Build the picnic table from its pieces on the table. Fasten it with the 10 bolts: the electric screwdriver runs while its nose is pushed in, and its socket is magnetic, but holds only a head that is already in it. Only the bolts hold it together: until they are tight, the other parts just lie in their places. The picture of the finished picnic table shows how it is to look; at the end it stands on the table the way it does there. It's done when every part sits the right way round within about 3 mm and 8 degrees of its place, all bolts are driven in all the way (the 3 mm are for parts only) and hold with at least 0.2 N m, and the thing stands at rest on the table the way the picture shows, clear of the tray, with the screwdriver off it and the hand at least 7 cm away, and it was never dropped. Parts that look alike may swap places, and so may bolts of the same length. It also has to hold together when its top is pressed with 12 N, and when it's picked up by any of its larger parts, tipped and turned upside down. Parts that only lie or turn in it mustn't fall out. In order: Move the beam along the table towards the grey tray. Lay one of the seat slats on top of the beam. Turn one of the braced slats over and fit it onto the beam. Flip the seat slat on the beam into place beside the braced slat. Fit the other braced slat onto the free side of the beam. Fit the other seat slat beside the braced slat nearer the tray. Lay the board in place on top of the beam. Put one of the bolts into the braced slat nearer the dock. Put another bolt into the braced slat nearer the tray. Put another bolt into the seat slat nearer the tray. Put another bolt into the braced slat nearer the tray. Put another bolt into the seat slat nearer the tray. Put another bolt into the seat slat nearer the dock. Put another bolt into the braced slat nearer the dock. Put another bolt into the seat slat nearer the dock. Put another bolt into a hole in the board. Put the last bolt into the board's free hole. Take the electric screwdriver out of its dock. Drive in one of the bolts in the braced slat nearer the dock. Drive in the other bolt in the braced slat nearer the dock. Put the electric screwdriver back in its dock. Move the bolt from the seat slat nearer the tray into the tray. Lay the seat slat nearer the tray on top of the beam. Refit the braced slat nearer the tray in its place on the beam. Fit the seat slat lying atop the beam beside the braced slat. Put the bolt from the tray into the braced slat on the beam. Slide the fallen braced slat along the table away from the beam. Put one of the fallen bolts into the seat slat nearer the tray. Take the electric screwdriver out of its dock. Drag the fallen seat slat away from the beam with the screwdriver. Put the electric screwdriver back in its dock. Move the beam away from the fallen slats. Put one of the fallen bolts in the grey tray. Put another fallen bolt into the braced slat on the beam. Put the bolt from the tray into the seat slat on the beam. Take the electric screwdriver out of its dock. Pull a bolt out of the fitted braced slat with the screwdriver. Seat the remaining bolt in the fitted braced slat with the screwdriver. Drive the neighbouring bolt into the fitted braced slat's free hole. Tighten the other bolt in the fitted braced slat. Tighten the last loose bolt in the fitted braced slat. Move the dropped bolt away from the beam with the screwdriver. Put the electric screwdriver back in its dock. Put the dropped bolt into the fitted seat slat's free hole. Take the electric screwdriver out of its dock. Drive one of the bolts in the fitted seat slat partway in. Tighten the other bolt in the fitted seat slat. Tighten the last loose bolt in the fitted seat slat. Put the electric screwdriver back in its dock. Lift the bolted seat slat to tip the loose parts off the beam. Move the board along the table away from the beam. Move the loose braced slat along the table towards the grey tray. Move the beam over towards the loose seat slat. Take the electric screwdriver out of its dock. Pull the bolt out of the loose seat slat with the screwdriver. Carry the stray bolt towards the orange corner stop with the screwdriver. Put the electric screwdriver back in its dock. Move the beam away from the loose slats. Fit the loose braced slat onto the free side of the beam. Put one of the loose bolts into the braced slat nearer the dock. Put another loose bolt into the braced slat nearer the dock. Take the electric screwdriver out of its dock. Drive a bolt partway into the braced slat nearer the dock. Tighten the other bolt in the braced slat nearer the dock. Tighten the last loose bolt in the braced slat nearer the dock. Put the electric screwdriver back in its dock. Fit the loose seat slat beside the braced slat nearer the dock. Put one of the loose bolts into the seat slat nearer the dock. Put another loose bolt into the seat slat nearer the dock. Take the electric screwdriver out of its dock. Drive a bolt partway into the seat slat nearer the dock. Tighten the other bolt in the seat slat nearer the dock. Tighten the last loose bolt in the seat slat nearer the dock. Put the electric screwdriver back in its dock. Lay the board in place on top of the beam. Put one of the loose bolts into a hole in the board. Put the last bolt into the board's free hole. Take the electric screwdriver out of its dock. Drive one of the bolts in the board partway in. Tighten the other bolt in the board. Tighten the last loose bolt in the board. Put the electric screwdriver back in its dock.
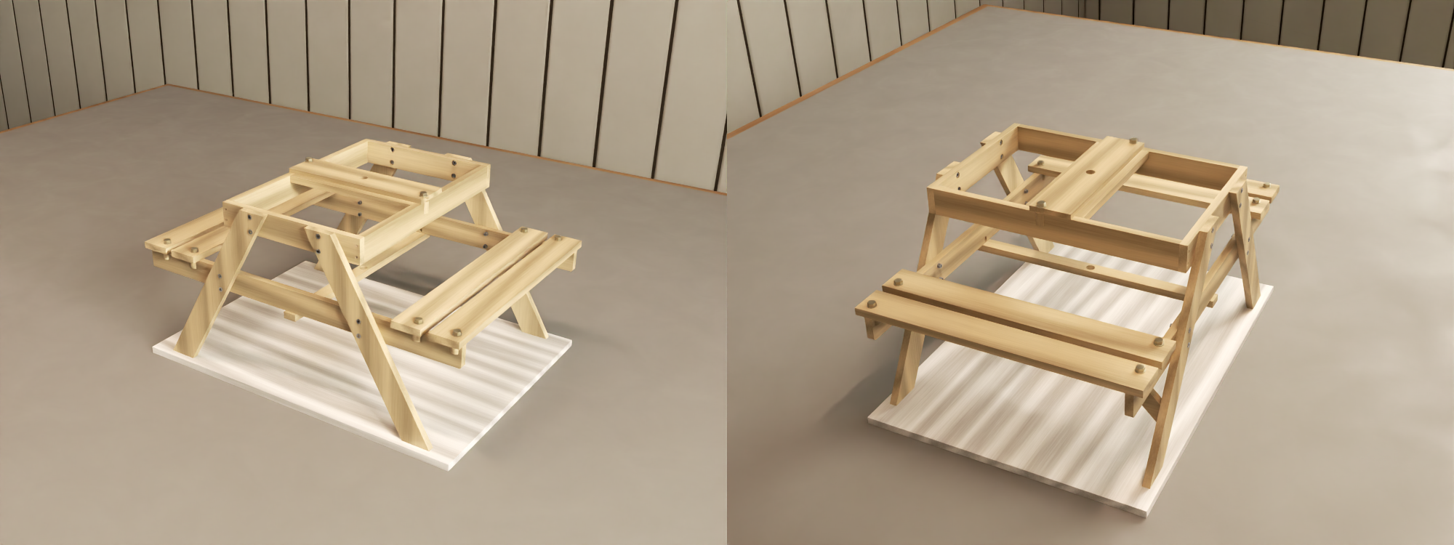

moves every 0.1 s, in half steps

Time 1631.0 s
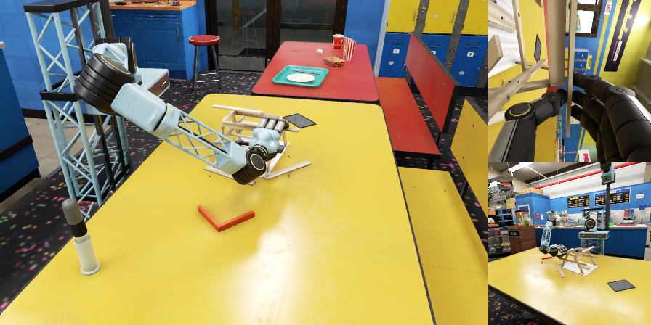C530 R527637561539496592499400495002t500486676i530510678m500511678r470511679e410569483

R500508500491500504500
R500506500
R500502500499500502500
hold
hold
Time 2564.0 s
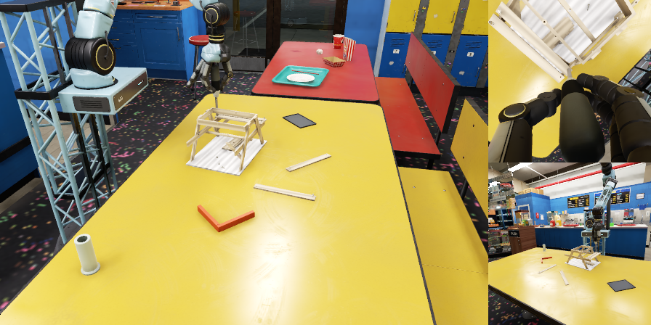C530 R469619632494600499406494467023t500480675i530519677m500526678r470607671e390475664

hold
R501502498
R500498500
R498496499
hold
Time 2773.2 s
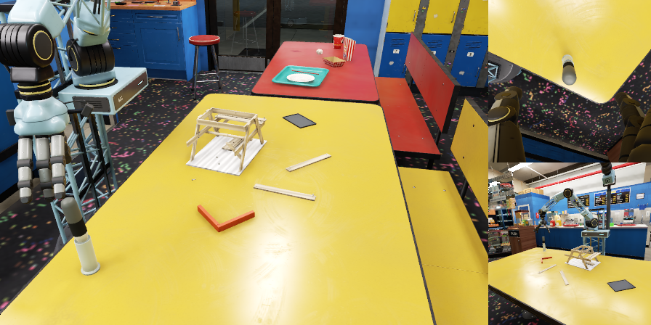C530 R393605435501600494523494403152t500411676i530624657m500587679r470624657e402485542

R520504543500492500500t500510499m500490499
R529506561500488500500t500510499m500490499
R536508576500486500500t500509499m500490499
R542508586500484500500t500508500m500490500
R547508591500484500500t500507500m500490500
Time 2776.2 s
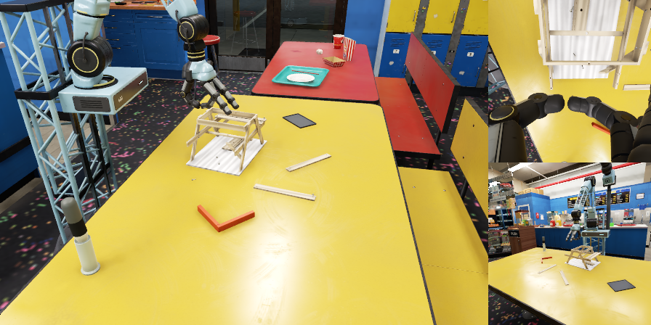C530 R460622578504600498591495459000t500482656i530621660m500504655r470621660e391462606

R543510589500484500500t500510495i500492506m500488492r500492506
R544510592501482498500t500502503i500505495m500510506r500505496
R543510589503482499500t500501503i500507494
R545510590503484499500
R545510590501484498500
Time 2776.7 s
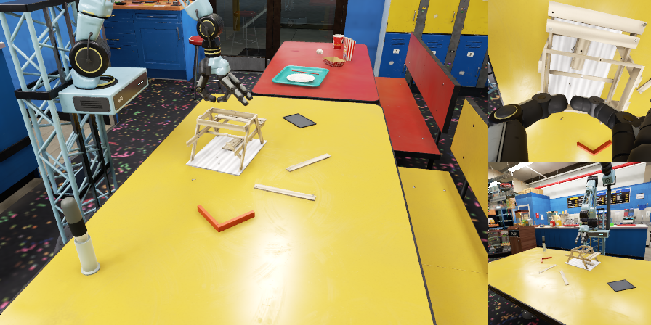C530 R473625602504600498596495474003t500485657i530624657m500512660r470624657e399464614

R542512586501484498500
R539512580503484499500m500501500
R536510569503486499500
R525506552503490499500
R514504533500494500500
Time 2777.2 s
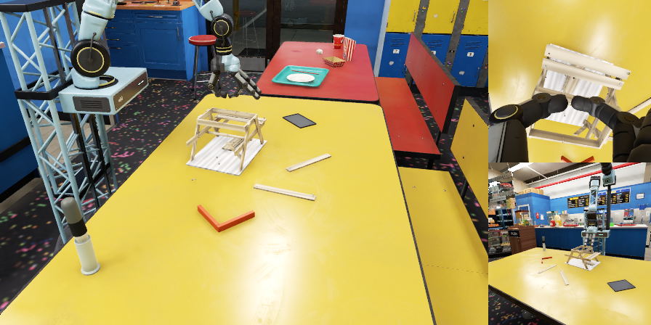C530 R481628620505600499599495485004t500485658i530624657m500513660r470625657e406468621

R508502515
hold
hold
hold
hold
hold
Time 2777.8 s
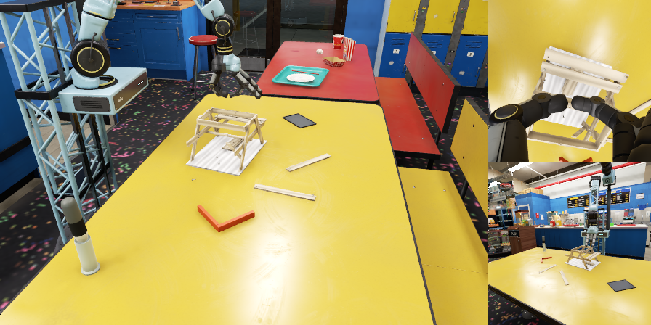C530 R482628622505600499599495486004t500485658i530624657m500513660r470625657e407468622

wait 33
R499500497
R498500487502504501500
R494498477502508501500
R491494454503514504500
R487492436503522506500
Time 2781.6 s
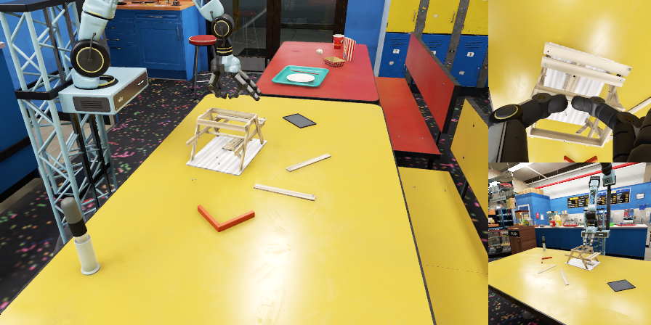C530 R481627616503600500598497481004t500485658i530624657m500513660r470625657e406468620

R482496420502526508500
R477500411501528507500
R477506408499530506500
R473514406499530506500
R471526410497526505500e525510484
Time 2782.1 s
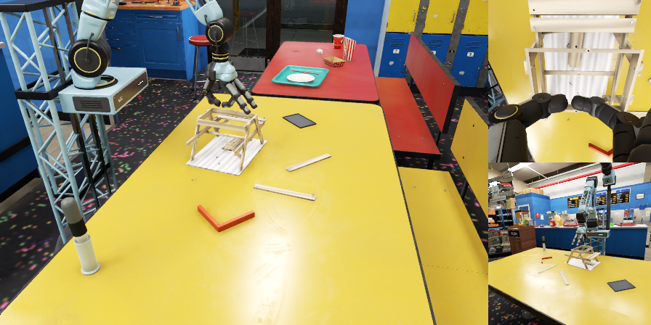C530 R475628593497600501589503455004t500485658i530624657m500513660r470625657e408468612

R470534411495524504500
R469542418494524503500
R467548421493522501500
R469552427493520501500
R469554431493520501500
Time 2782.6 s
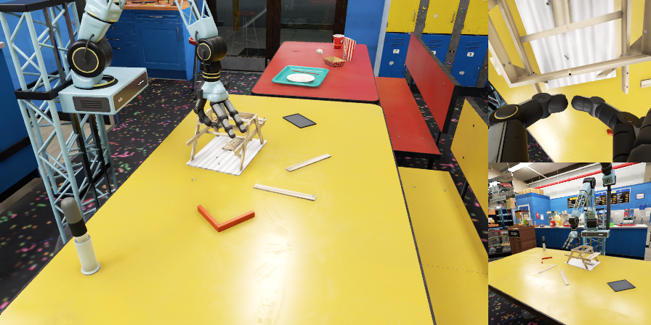C530 R466640571495600498577503437004t500485658i530624657m500513660r470625657e418473606

R470556434490518502500
R467556435490518502500
R463558437491516500500
R459560437491516500500
R458562439490516502500
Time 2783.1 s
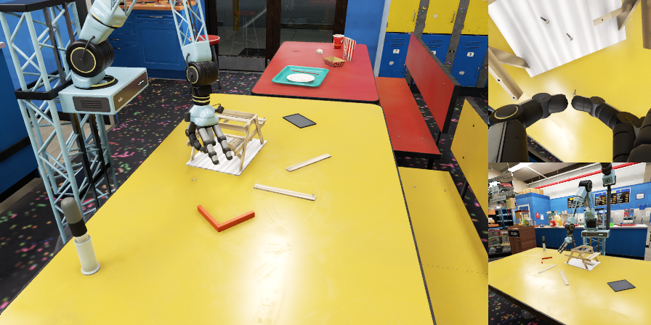C530 R457656553493599492566499425004t500485658i530624657m500513660r470625657e431483597

R462560443490514502500
R471554453491512500500
R478546465493508501500
R487532482496504500500
R496520491
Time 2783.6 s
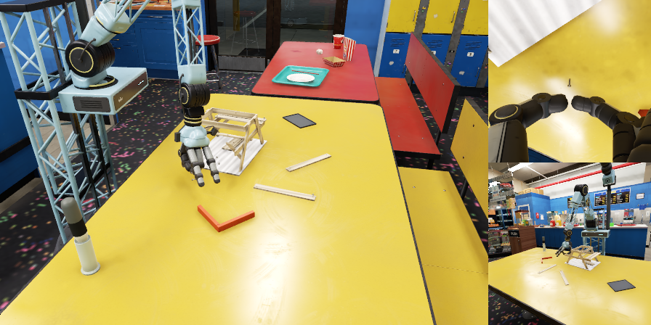C530 R450670542491599486558494419004t500485658i530624657m500513660r470625657e441493588

R497508496498502499500
hold
hold
hold
hold
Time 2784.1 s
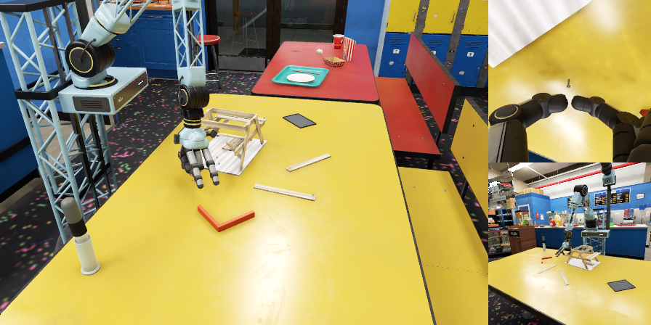C530 R449671541491599486557494418004t500485658i530624657m500513660r470625657e442494588

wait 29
R502502501
R503510504
R504520505
R505526503500502500500
R504526502
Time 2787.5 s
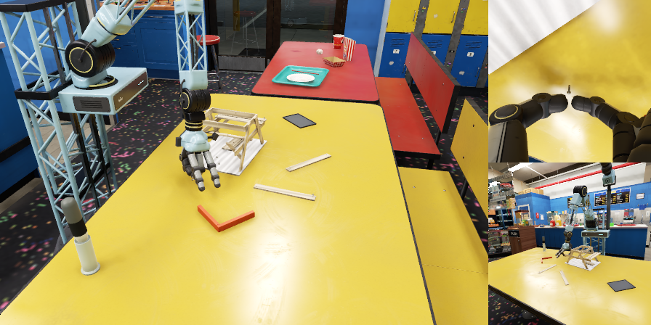C530 R450674542491599486557494418004t500485658i530624657m500513660r470625657e445497587

R500522500
R499514497
hold
hold
hold
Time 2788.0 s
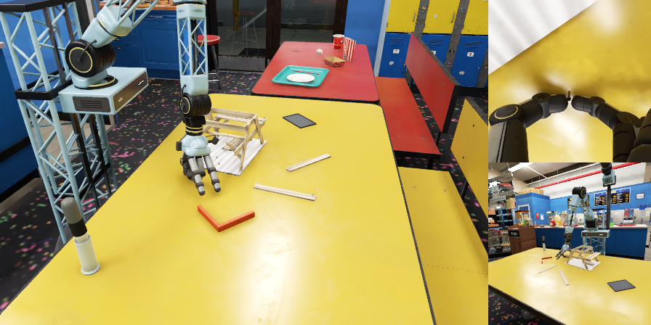C530 R450678542491599486557494418004t500485658i530624657m500513660r470625657e447499584

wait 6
R499502502
R499504502
hold
hold
hold
Rt500499501
hold
Rt500500501m500498500
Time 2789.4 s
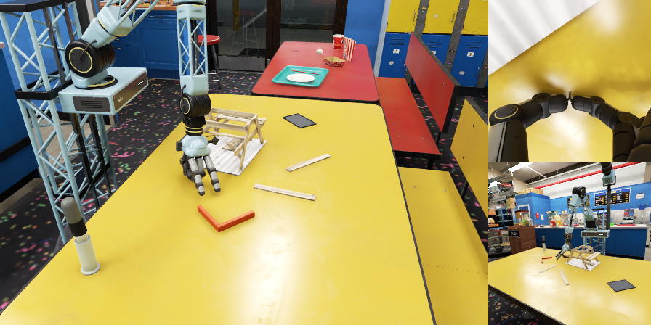C530 R450678542491599486557494418004t500485657i530624657m500513660r470625657e447499584

Rt500504501m500495500
Rm500495500
Rt500504500m500496500
Rt500499500i500499501m500499499r500499501
R500498500i500497503r500498502
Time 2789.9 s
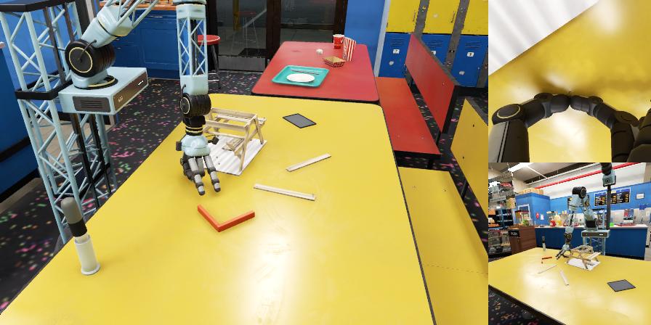C530 R450678542491599486557494418000t500487658i530624657m500510661r470625657e447499584

R500494500i500496503
R500488500t500501499i500496503m500499499r500498502
R500482500
R500480500i500499501
R500480500
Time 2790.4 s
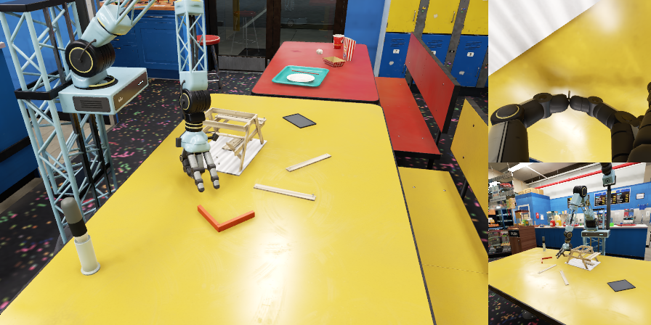C530 R450674542491599486557494418000t500487658i530620661m500510660r470622659e445496586

R499486497
hold
R500500500m500498500
hold
hold
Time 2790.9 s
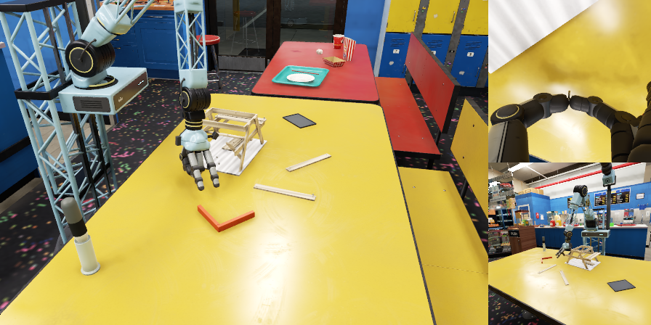C530 R450673542491599486557494418000t500487658i530619661m500509660r470622659e444495587

hold
hold
hold
hold
Rm500498499
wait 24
Rt500501500m500498498
R501492503i500497502m500497498r500498502
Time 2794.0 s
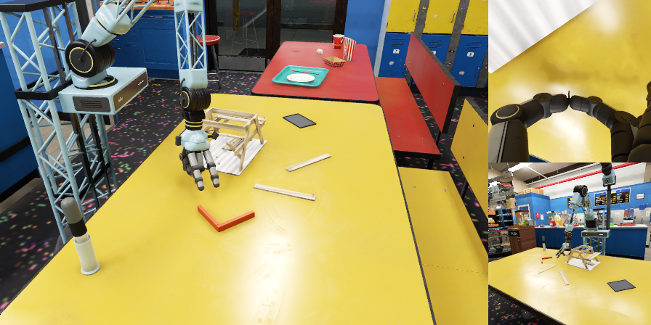C530 R450673542491599486557494418000t500486658i530619661m500509660r470622659e444495587

R501480507502498501500i500495504m500496498r500497503
R504460514503496504500t500502499i500494505m500497498r500496503
R507440517501494507500i500495504r500497503
R508424527502492510500i500496503
R511414535502488513500r500501499
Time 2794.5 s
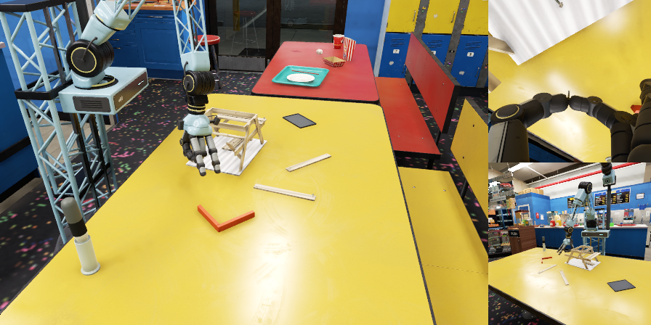C530 R452658547486598487561498421000t500486658i530612667m500509660r470617664e437487599

R511412540501486514500i500498501
R510414544500486516500r500498501
R512422554500484521500r500497502
R515430560499480522500r500496502
R517438570496478525500r500496503
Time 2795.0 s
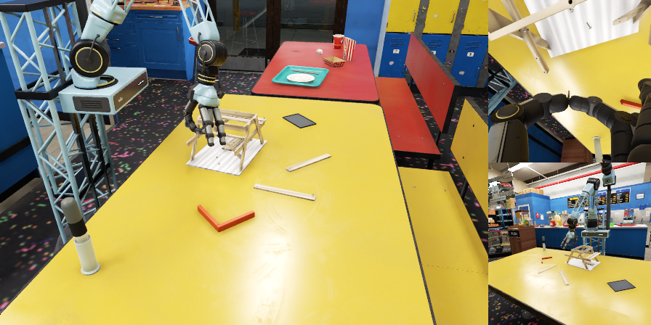C530 R455636561474595484573509432000t500486658i530611668m500509660r470613666e424478618

R519442578492476528500
R522448582487476529500
R523456585484474530500r500498501
R520462586480474528500r500499500
R520468586475474525500
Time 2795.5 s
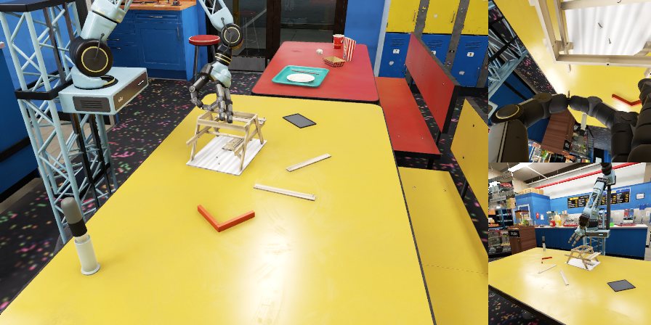C530 R459623583458583463583519448000t500486658i530611668m500509660r470610668e419479638

R523474589473472522500
R523482592468470521500
R522490594464470517500
R522496595461470513500
R520506594457468509500
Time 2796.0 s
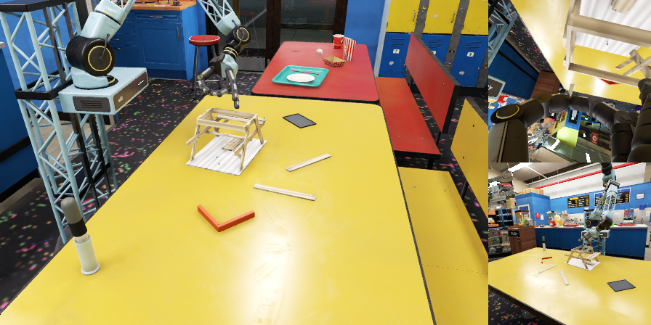C530 R465619607462559429592518466000t500486658i530611668m500509660r470610668e417489665

R521518593455466503500
R520532590457466500500
R516546581461470497500
R512560570465472493500
R510576562472474492500
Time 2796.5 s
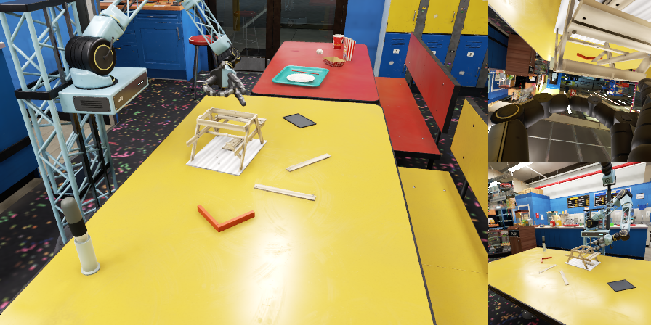C530 R470627626484532407599508486000t500486658i530611668m500509660r470610668e411514697

R507580551477478492500
R507574538480482494500
R505562525487488495500
R504546514493492496500
R502532505
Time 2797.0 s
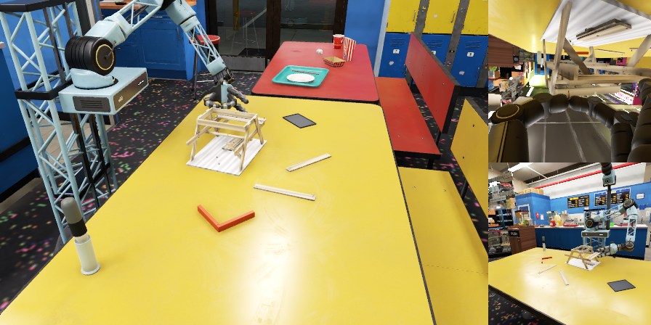C530 R472646636499516401600501499000t500486658i530611668m500509660r470610668e408538713

R499518502m500498499
R500508500
hold
hold
hold
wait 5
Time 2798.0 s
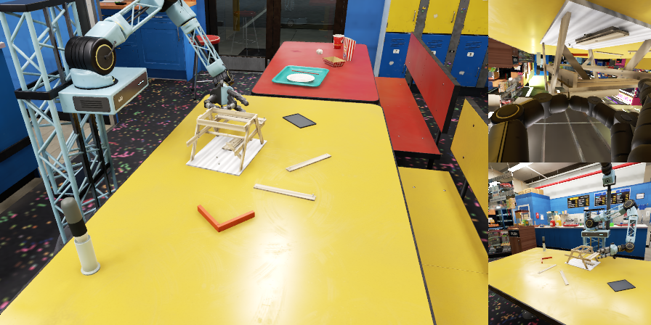C530 R472648636499517401600501500000t500486658i530611668m500509660r470610668e408540713

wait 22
Rt500503498
hold
hold
hold
Rt500502499
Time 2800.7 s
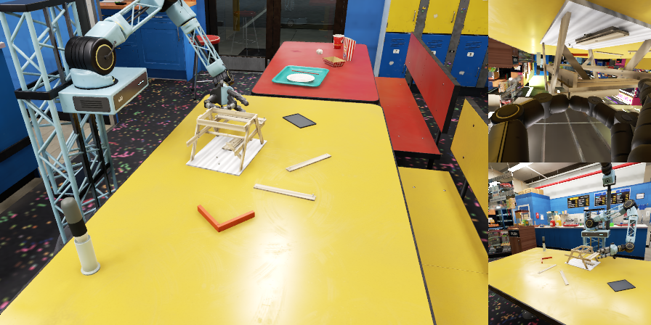C530 R472648636499517401600501500000t500487658i530611668m500509660r470610668e408540713

R501502498
R501504498
R501504498
R500504500
hold
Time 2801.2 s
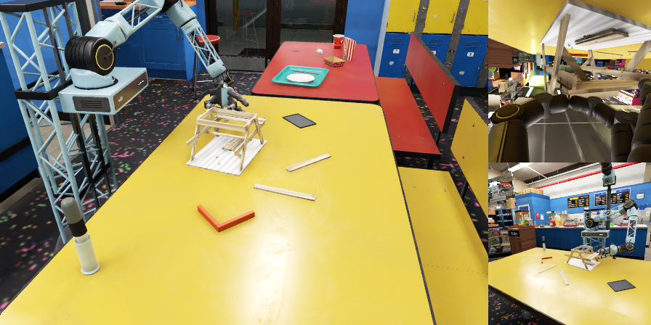C530 R472648636499517401600501500000t500487658i530611668m500509660r470610668e408541713

hold
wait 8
R499500497
hold
R501498498
hold
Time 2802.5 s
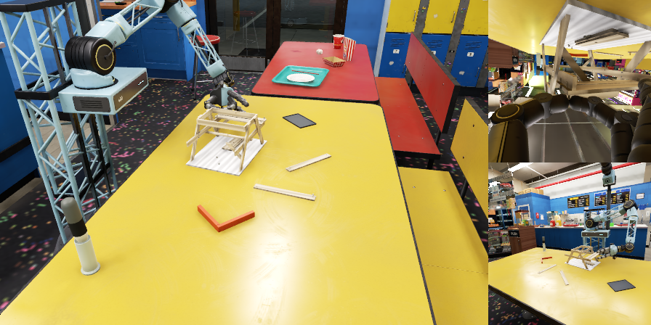C530 R472648635499517401600501500000t500487658i530611668m500509660r470610668e408541713

hold
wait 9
Rm500497499
R498502499
R498506499
hold
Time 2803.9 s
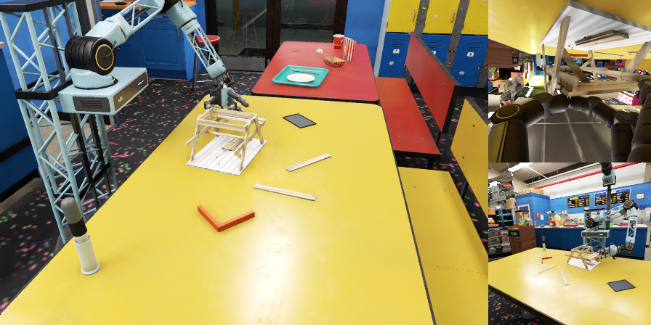C530 R472649635499517401600501500000t500487658i530611668m500509660r470610668e408541714

R500502500
hold
hold
hold
hold
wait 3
